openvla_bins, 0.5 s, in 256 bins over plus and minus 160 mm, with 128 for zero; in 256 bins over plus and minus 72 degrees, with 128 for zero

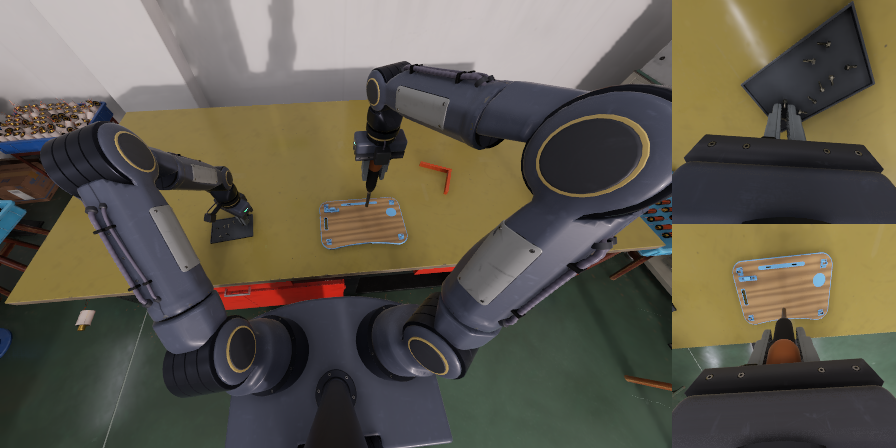R 98 -130 592, 0 51 86, 100 -7 5, 34. L -337 -12 820, 0 51 86, -89 -39 23, 8. Base. Camera 719, 0 -51 -86

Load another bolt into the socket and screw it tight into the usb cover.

128 128 128 128 128 128 56 128 130 131 128 128 128 25 128 128 128
